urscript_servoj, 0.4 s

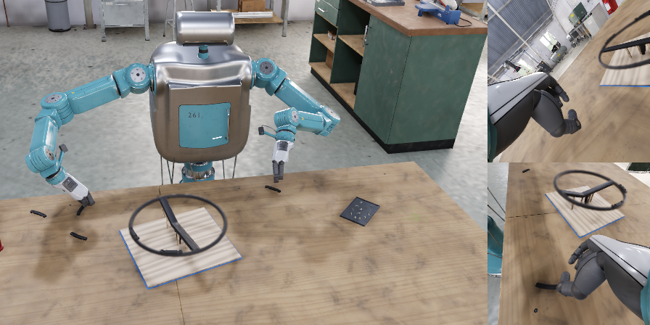R joints 50 74 -44 77 108 -87 -41, 400 -464 75, -51 7 -86, 63 71 -31, 11, tips 17 28 106, 17 66 107, 7 43 74. L joints 57 47 -44 124 38 -72 39, 547 169 173, 24 -9 -97, -91 33 -26, 11, tips 18 -28 107, 17 -65 108, 6 -44 74. Torso joints 235. Base. Camera 1862 -316 1093, -82 23 -52, 24 97 5
servoj([0.8722, 1.2966, -0.7720, 1.3440, 1.8890, -1.5161, -0.7160]) # right
rq_move(226) # right
set_thumb([0.017, 0.028, 0.106]) # right
set_index([0.017, 0.066, 0.107]) # right
set_middle([0.007, 0.043, 0.074]) # right
servoj([0.9920, 0.8258, -0.7736, 2.1589, 0.6657, -1.2591, 0.6817]) # left
rq_move(225) # left
set_thumb([0.018, -0.028, 0.107]) # left
set_index([0.017, -0.065, 0.108]) # left
set_middle([0.006, -0.044, 0.074]) # left
set_torso([0.235])
set_base([0.000, 0.000, 0.0000])

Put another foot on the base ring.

servoj([0.7260, 1.3195, -0.7247, 1.2406, 2.0494, -1.4270, -1.1705]) # right
rq_move(225) # right
servoj([0.9922, 0.8259, -0.7737, 2.1596, 0.6652, -1.2600, 0.6821]) # left
set_thumb([0.018, -0.029, 0.107]) # left
set_middle([0.006, -0.044, 0.073]) # left
